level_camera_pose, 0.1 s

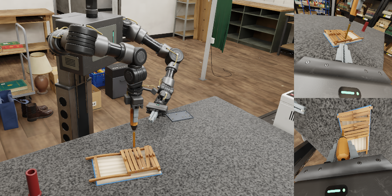R -27 624 1060, 0 100 0, 30 0 -95, 31. L 59 729 1219, -34 16 -93, -94 0 34, 2. Base. Camera 829, 2 44 90, 100 -5 0
R493656515500600500530500405031 L515682555466516407406500534002 B500500500

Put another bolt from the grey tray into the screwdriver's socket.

R493656515500600500530500405000 L515682555466516407406500534003
